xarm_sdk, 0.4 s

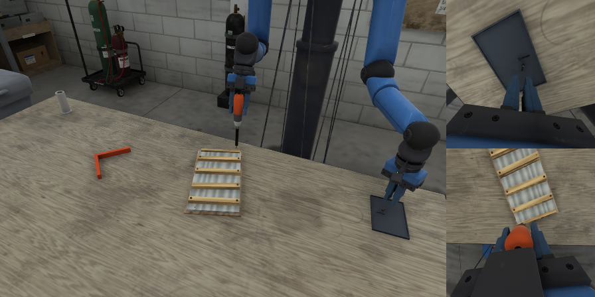R 405 -153 193, 36 4 -93, 19 -98 3, 39. L 458 380 46, 0 1 -100, -51 -86 0, 12. Base. Camera 1239 183 665, -74 -35 -58, -43 90 1
right.set_servo_cartesian([405.4, -152.7, 192.8, 178.4, -21.4, 11.4])
right.set_gripper_position(349)
left.set_servo_cartesian([458.4, 380.0, 46.3, -179.8, 0.4, -30.6])
left.set_gripper_position(105)
base.move(0.0, 0.0, 0.0)

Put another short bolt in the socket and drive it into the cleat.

right.set_servo_cartesian([405.9, -153.1, 186.9, 178.4, -21.5, 11.4])
right.set_gripper_position(10)
left.set_servo_cartesian([458.5, 380.1, 46.3, -179.8, 0.4, -30.5])
base.move(0.0, 0.1, 0.0)
